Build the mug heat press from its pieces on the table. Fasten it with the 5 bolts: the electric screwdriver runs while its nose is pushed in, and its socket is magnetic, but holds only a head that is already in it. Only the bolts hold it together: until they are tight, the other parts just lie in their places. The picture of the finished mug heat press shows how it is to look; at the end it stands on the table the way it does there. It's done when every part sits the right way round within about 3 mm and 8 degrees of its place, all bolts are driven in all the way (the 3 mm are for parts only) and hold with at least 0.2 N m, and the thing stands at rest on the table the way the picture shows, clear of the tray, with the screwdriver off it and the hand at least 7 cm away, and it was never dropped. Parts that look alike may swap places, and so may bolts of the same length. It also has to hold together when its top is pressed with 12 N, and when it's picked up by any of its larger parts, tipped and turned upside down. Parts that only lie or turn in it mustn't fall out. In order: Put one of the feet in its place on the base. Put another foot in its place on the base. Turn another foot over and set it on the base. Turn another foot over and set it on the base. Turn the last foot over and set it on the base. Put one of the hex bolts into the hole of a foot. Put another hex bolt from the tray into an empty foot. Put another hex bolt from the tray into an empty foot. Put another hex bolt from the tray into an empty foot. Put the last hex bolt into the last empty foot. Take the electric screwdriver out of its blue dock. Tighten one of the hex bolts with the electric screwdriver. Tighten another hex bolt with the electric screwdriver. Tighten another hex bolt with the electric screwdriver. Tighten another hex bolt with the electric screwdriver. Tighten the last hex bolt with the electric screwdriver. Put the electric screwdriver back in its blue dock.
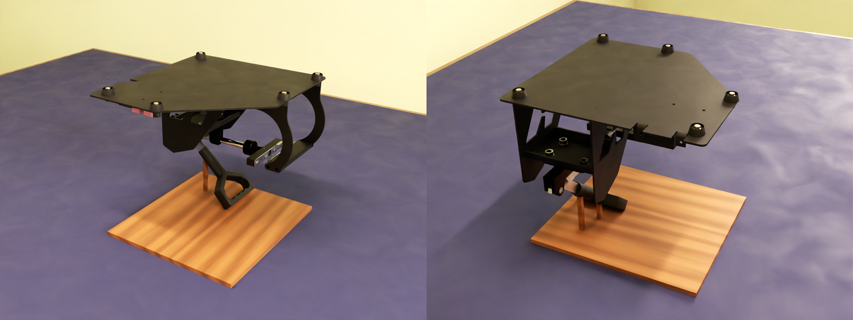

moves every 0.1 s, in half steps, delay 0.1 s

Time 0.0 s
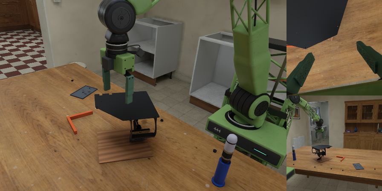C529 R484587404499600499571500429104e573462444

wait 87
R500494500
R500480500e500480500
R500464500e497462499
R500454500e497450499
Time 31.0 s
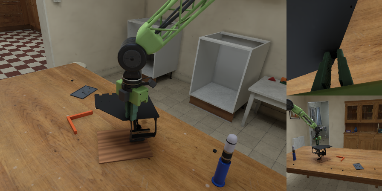C529 R495615407498600499572501430020e583476406

hold
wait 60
R500494500
R498482501
R499468513498500501500
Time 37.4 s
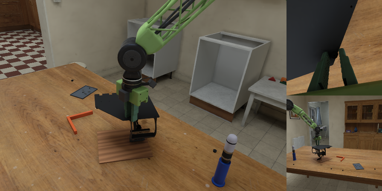C529 R495614407499600499572501430022e583475406

R499454532496500500500
R497450556495500498500
R490460578492500496500
R485474593
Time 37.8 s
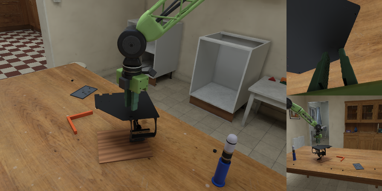C529 R495606414499600497572499430022e586472411

R483488600497500499500
R482498601
R478508602500502500500
R480514601
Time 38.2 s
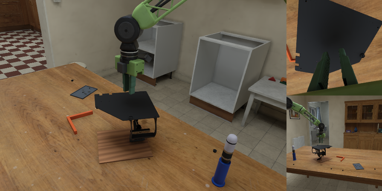C529 R490602438500600494572495430022e584476427

R479518599503500501500
R478524597504500500500
R479528595504500500500
R481532594
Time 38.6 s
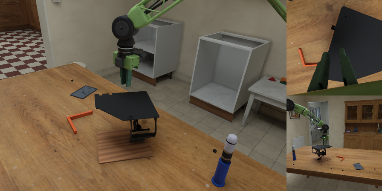C529 R486607460500600495571496430022e580484439

R481536594
R482544590
R481550588502500499500
R483554587
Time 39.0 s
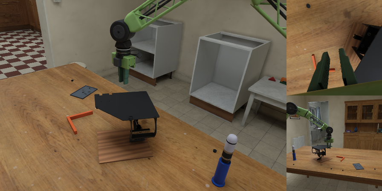C529 R482615480500600496571497430022e575496451

R484558585
R485560582
R483562581503500501500
R483562581
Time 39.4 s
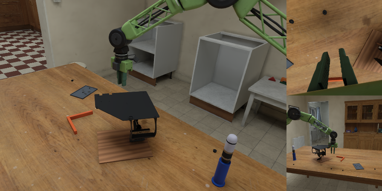C529 R478628498501600496571497430022e570510463

R485560580503500501500
R485560580
R485560580503500501500
R485560580
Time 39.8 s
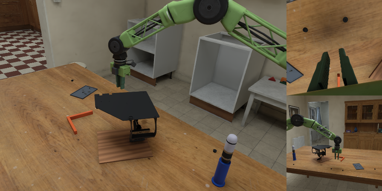C529 R475641516500600497571498430022e566527474

R484560578503500503500
R487556569
R490550555
R493542539
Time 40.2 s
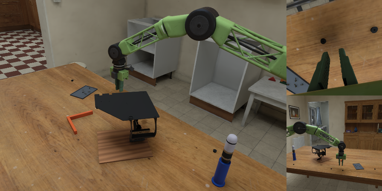C529 R472653531500600499571499430022e564540482

R496534523
R499522513
R500514504
R501510502
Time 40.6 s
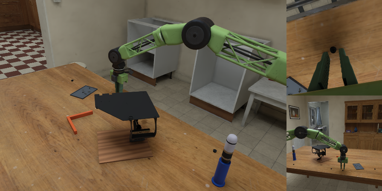C529 R471661537499600499571500430022e563550486

R500502500
hold
hold
hold
hold
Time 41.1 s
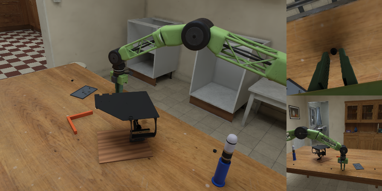C529 R471661537499600499571500430022e563550486

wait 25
R500502500
R500506500
R501512502
R501516502
R500514500
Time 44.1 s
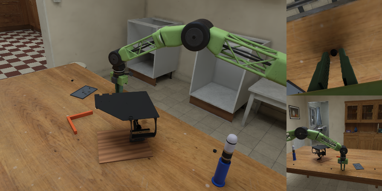C529 R471664537499600499571500430022e563552486

R500508500
hold
R500502500500500500489
hold
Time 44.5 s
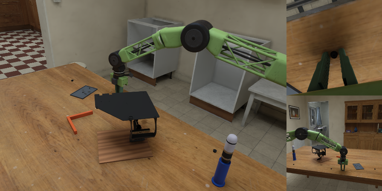C529 R471665537499600499571500430022e563553486

R500500500
R500500500500500500495
hold
hold
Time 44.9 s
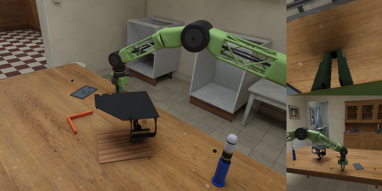C529 R471665537499600499571500430014e563553486

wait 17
R500498500
R499490496
R498478490
R496464472504500499500
R492452450505500496500
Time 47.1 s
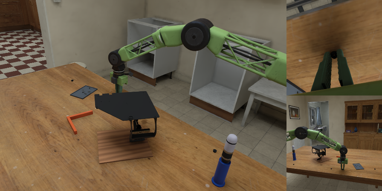C529 R471662535499600499571500430014e563551485

R490448427507500495500
R491450416507500495500
R492450409508498493500
R492454407506498493500
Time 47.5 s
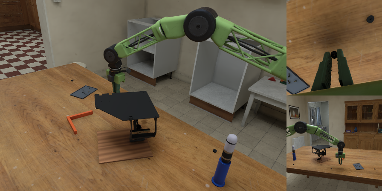C529 R469650519502600505571502430014e561538474

R493456407506500493500
R496454408504500492500
R493454405504500494500
R492454407506500493500
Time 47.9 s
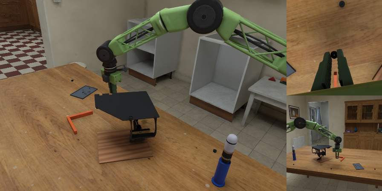C529 R467639496507599509572501431014e560525456

R487446411507500495500
R482444415508500499500
R474438422511500500500
R467432429513502501500
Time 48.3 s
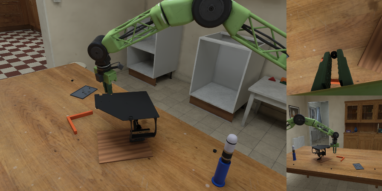C529 R463627478509598516572505431014e559517441

R462428444516504496500
R464420454518508491500
R476428447512510487500
R494442432501510485500
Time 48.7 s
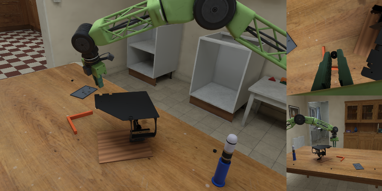C529 R456610465515595526569509428014e556519430

R508466412488502491500
R516492398478494504500
R521506388473492514500
R518516391473494519500
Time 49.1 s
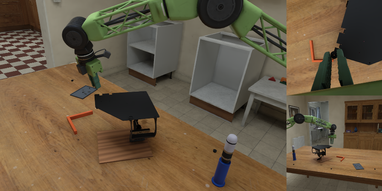C529 R459607444513598514570501429014e559510422

R514522405477496519500
R511522426483498517500
R507522450488500513500
R503522469490500508500
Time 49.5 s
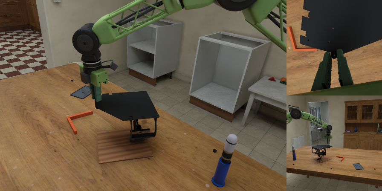C529 R461611427501600502571500430014e565500417

R501516485
R500512494
R501508497
hold
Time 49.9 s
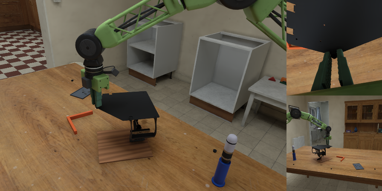C529 R462614425500600499571500430014e564500416

hold
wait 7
R498504501
hold
R500504500
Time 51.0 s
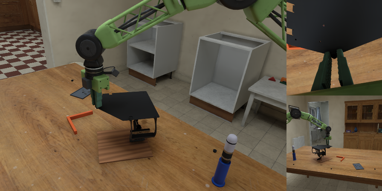C529 R461615425500600499571500430014e564501416

R500502500499500503514
R500502500499500503508
R500500500500500500500
hold
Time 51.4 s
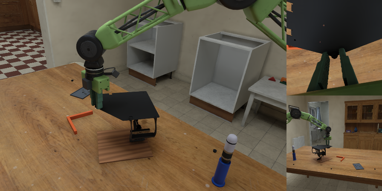C529 R461615425499600499571500430023e564500416

hold
hold
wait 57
R501496502
R501484502
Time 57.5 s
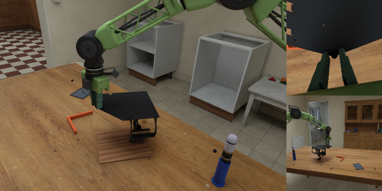C529 R461615425499600499571500430022e564500416

R507474506499506503500
R521474518496518506500
R536478527494526507500
R546482532492532507500
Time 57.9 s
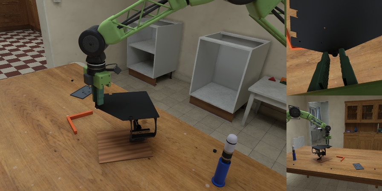C529 R465610428496600497565500424022e570493419

R552488530491534510500
R555490529489534510500
R561492527488534509500
R568494522488534507500
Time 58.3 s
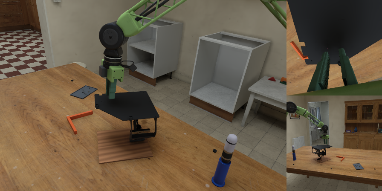C529 R476608434488599492543498410022e580481425

R575494517487534505500
R586492513486534503500
R594492506486532503500
R601492497484530504500
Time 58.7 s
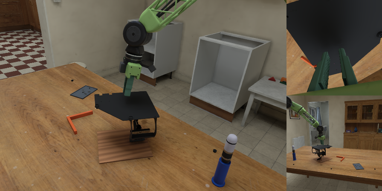C529 R493606437481597487519490402022e593468429

R602496488484530502500
R598502483485532499500
R592508479484532497500
R581514477483532495500
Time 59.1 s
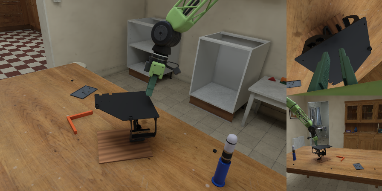C529 R515606434475595481495479402022e605458430

R568522477485532495500
R552530479485532495500
R535538481486534492500
R522544484488534491500
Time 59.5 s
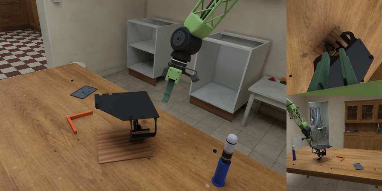C529 R529611430473594477470469410022e607456430

R515548484489534493500
R512550487489534493500
R507550489490534491500
R505552492492534490500
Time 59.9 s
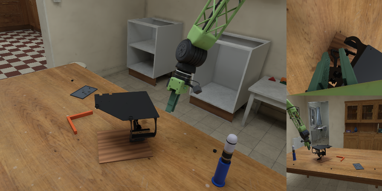C529 R532622426473593476446465424022e601461430

R506552493494534489500
R509554495496534489500
R513552495498534488500
R520550497497534486500
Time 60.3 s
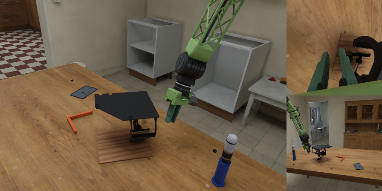C529 R533634425475594479425467442022e593468429

R527546499499534485500
R534544500503534486500
R543540501503534486500
R553534504505532485500
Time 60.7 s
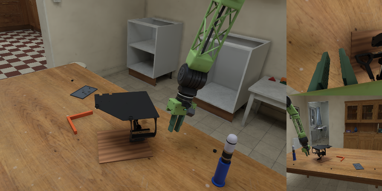C529 R540644424480597486410476464022e588473428

R558530506507532485500
R561528503507534485500
R565526502508534486500
R567522497510532486500
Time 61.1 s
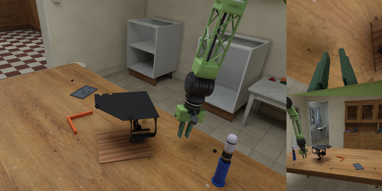C529 R552650426489599494401488488022e586474426

R570518493510532488500
R570516493510534488500
R569514492513534489500
R569516490514532491500
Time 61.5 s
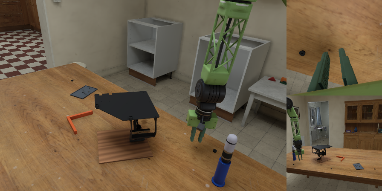C529 R565653425496600502400496509022e585475422

R569518490514532491500
R565518491514530493500
R554520491513524495500
R540522494509516497500
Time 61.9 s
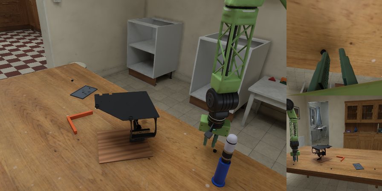C529 R580656423505599512405501533022e582477415

R524522495505510496500
R514516497503506497500
R506512500
hold
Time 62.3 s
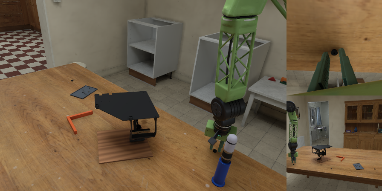C529 R586661422509598517409501541022e577483412

hold
hold
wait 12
R500502500
R498508501
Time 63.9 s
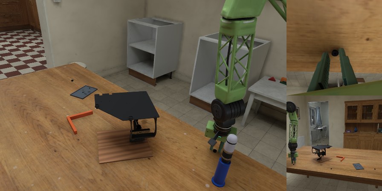C529 R586661422509598517409501541022e577483412

R497514499
R499514498
R500512500
hold
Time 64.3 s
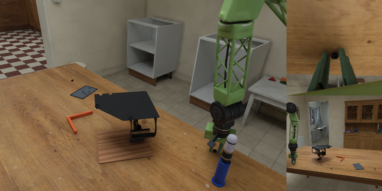C529 R586664422509598517409501541022e575486412

R500502500
hold
R500500500500500500489
hold
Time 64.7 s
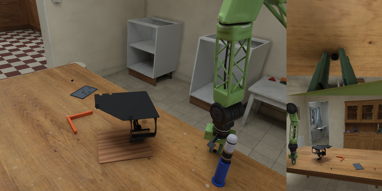C529 R586664422509598517409501541022e574486412

hold
hold
hold
R500500500500500500495
R500500500500500500504
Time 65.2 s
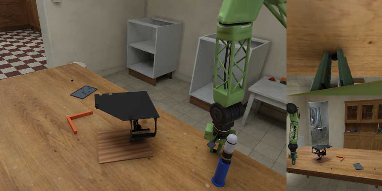C529 R586664422509598517409501541015e574486412

hold
hold
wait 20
R500498500498500501500
R499492498493500498500
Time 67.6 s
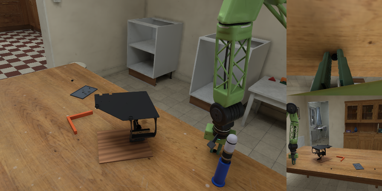C529 R586664422509598517409501541015e575486412

R499490498486500497500
R499490498477498496500
R500492500470498494500
R498492501466498493500
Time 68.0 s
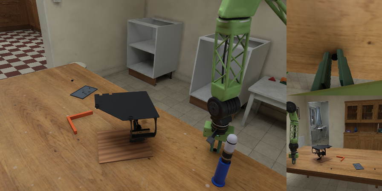C529 R586662421512599501409510539015e577483421

R496494500463498497500
R497492497461498499500
R497490499462500501500
R497492499463500505500
